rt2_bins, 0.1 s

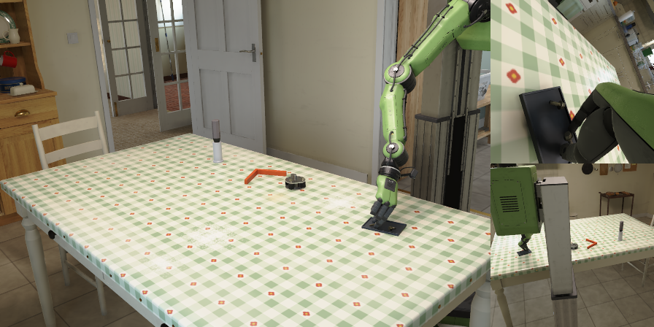R 198 -684 18, -24 -34 -91, 81 -58 0, 9, tips 15 29 124, 15 63 125, 6 44 74, -10 40 66. Base. Camera 1211 -1688 686, -83 46 -32, 50 87 -5

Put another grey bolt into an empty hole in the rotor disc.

0 127 129 129 129 126 129 230 128 128 128 128 128 128 128 128 128 128 128 128 128 128 128
